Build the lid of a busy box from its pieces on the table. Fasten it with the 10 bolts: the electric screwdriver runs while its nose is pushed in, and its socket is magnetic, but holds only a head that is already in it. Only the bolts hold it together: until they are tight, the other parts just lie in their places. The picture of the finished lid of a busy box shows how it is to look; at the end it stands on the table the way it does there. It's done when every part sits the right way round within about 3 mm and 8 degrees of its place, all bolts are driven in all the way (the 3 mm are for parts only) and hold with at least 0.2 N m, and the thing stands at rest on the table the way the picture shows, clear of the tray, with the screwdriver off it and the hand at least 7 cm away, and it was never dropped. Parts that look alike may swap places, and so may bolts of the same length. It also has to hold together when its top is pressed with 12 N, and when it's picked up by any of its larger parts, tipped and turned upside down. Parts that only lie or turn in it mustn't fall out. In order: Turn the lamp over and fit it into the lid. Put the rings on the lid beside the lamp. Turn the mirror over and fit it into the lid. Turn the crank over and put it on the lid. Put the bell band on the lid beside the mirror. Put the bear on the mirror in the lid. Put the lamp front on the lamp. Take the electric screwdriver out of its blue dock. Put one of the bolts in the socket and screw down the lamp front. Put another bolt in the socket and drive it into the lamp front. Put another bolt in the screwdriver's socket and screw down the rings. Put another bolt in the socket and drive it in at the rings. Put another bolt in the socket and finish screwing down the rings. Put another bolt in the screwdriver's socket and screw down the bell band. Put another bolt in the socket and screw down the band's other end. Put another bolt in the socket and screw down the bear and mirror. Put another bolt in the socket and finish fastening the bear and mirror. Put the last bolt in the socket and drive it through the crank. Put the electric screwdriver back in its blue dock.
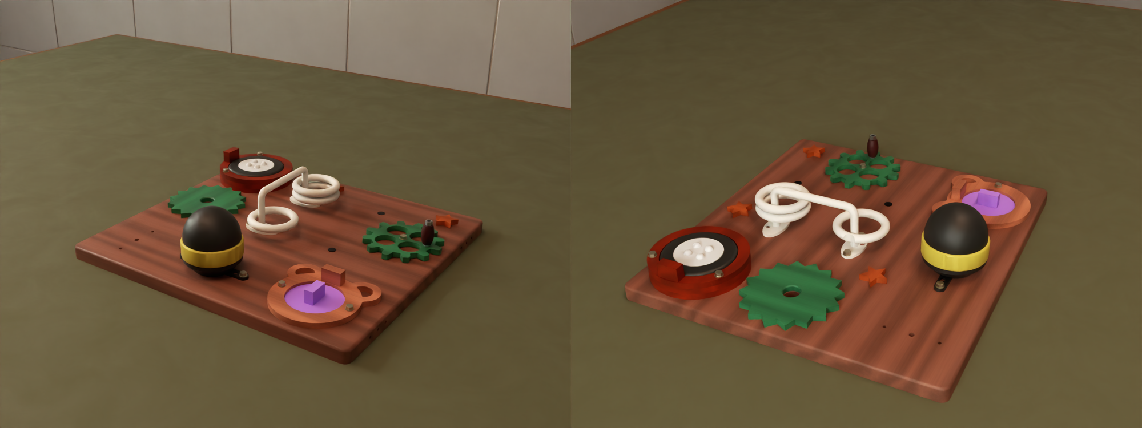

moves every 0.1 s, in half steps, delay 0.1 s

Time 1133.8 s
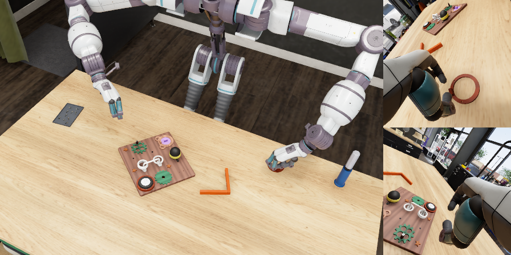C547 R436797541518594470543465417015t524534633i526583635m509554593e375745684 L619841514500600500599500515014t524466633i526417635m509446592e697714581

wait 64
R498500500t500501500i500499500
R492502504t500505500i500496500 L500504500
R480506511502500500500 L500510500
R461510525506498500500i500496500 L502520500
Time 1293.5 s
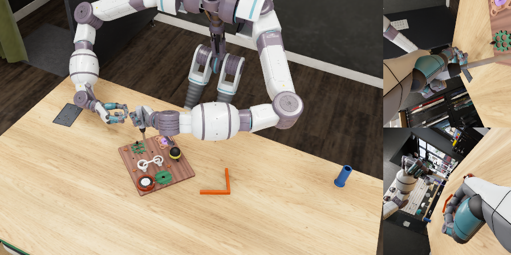C547 R444818571599493508509508401000t525550633i528565635m509555584e383764688 L446782525409542501495492400000t582381597i531459581m507455573e602748510

L471436575516500507500
L471438575516502507500
L471438577516502509500
L473438575516500509500
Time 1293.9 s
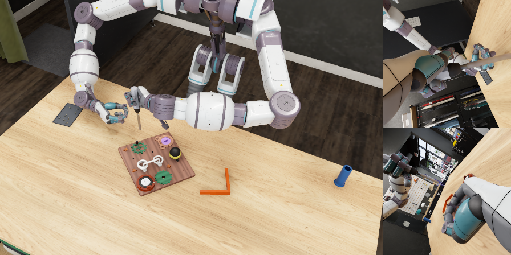C547 R444818571599493508509508401000t525550633i528565635m509555584e383764688 L440769541407537506495503400000t582381597i531459581m507455573e599748510

L475438573514500508500
L478442567514500506500
L482450559512502506500
L482458549510502504500
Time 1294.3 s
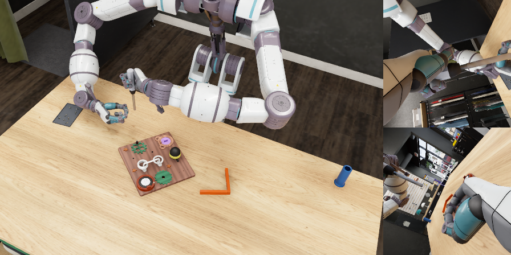C547 R444818571599493508509508401000t525550633i528565635m509555584e383764688 L435757555406532509495512401000t582381597i531459581m507455573e594748509

L487470536508500504500
L491480520
L496490510
L500494504502502500500
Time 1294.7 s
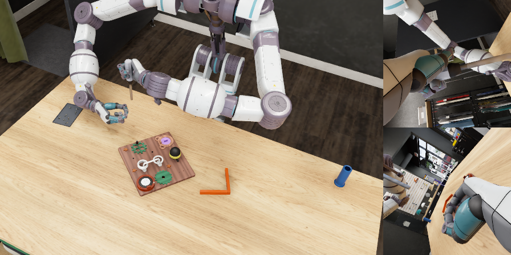C547 R444818571599493508509508401000t525550633i528565635m509555584e383764688 L433753560405529510495515401000t582381597i531459581m507455573e591748509

L500498502
hold
hold
hold
hold
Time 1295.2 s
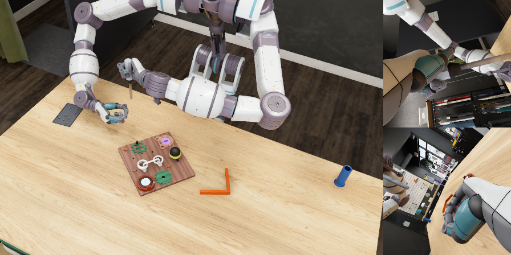C547 R444818571599494508509508401000t525550633i528565635m509555584e383764688 L433752561405529511494516402000t582381597i531459581m507455573e591749509

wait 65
L500502502
R500500502500504498500 L498510504
R500500502500512498500 L494522510
R500502502502520500500 L487538518
R500500502502528500500 L481554527498500500500
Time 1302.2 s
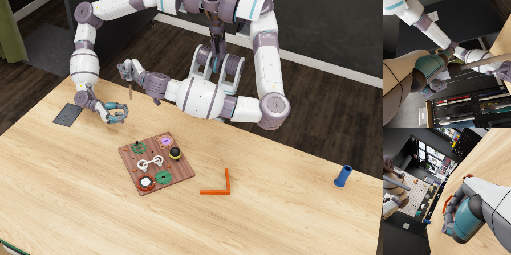C547 R444818571600493503504508400000t525550633i528565635m509555584e384763691 L432756562405529511494516402000t582381597i531459581m507455573e590751510

R500500504500536500500 L475570533
R500500506500540500500 L473574535
R502500506500540500500 L477568535
R502498504500540500500 L483554529
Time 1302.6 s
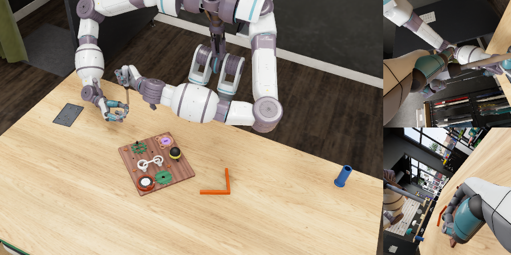C547 R444818570598493482483508402000t525550633i528565635m509555584e385761699 L427768568405528511494515401000t582381597i531459581m507455573e585758513

R504500502500536500500 L489538520
R502500502500530500500 L496524510
R502500502500520498500
R500500502500512498500 L500502502
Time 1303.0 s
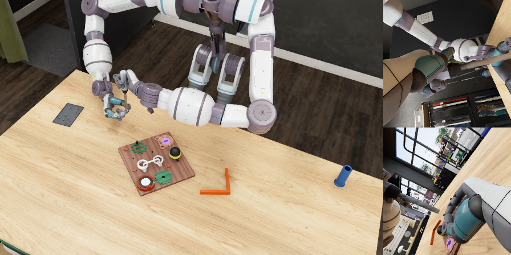C547 R443818570590494457458508410000t525550633i528565635m509555584e390763711 L425777572405528510494515401000t582381597i531459581m507455573e583764515

hold
R500500500
hold
hold
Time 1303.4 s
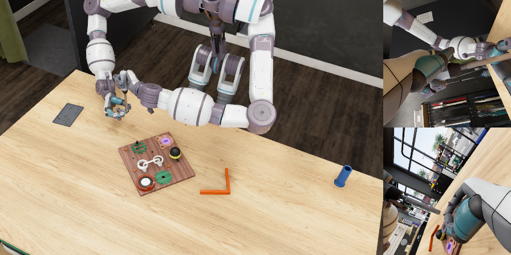C547 R443818570589493454455509411000t525550633i528565635m509555584e391764712 L425777572405529510494515401000t582381597i531459581m507455573e582764515

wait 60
L502502498500498498500
L504504494500496498500
L504508490498494498500
L506512490498494498500
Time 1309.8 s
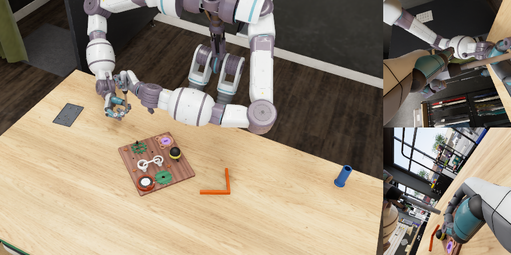C547 R443818570589493454455509411000t525550633i528565635m509555584e391764712 L425778571405529509496515401000t582381597i531459581m507455573e584763515

L504512494
L502510496
R500498500 L500506498
hold
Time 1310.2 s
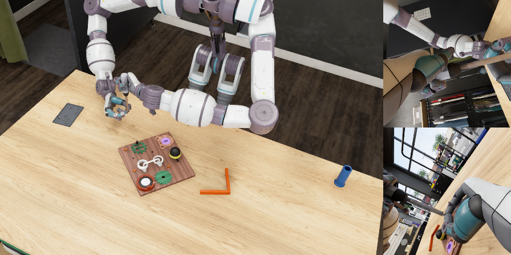C547 R443818570589493454455509411000t525550633i528565635m509555584e390764712 L426780570405529506498515401000t582381597i531459581m507455573e585764515

hold
Rt500502499i500498499
hold
hold
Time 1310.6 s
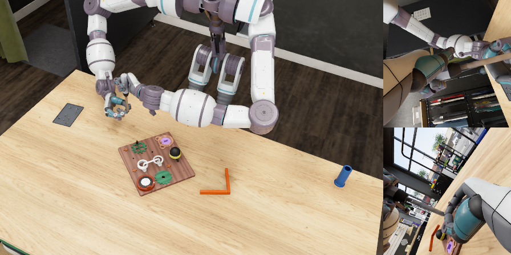C547 R443818570589493454455509411000t525550633i528566636m509555584e390764712 L426780570405530506498515401000t582381597i531459581m507455573e585763515

L502500502
L500502502
hold
hold
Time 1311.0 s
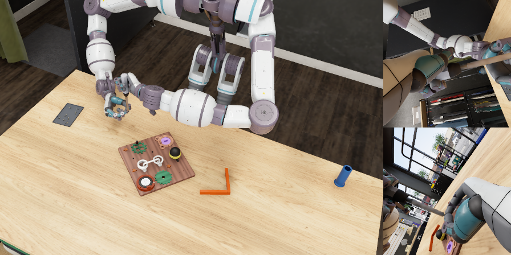C547 R443818570589493454455509411000t524550633i528566636m509555584e391764712 L426780570405530506498515401000t582381597i531459581m507455573e585763515

L500500498
hold
L500502498
hold
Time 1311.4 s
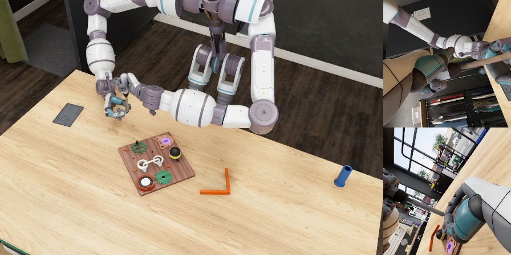C547 R443818570589493454455509411000t524550633i528566636m509555584e391764712 L426780570405530506498515401000t582381597i531459581m507455573e585763515

L500504500
hold
L502504500
L502502500
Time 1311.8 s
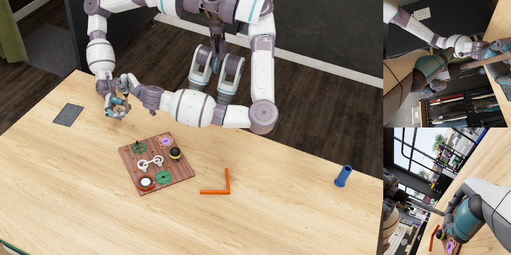C547 R443818570589493454455509411000t524550633i527566636m509555584e391764712 L426781570405530506498515401000t582381597i531459581m507455572e585763515

L500500500
L500496500
L498490500
L500482502
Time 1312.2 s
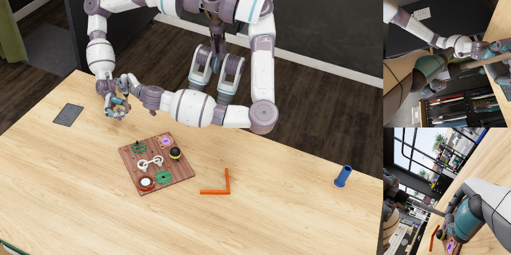C547 R443818570589493454455508411000t524550632i527566636m509555584e390763712 L426781570405530506498515401000t582381597i531459581m507455573e585763515

L500474502
R500502502 L500470500
Rt501501500i501497498 L500470500
R500502500 L500474502
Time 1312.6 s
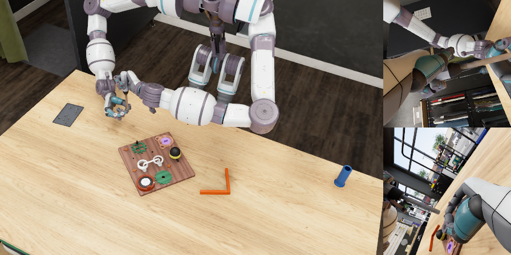C547 R443818570589493454455509411000t524550632i527566636m509555584e390763712 L426776570405529506498515401000t582381597i531459581m507455573e584760513

hold
L500494500
hold
hold
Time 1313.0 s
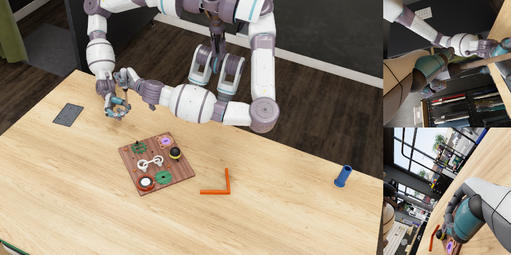C547 R443818570589493454455509411000t524550633i528566636m509555584e391764712 L426773570405529506498515401000t582381597i531459581m507455573e584758513

hold
hold
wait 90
L500502494500504498500
L500504488500508498500
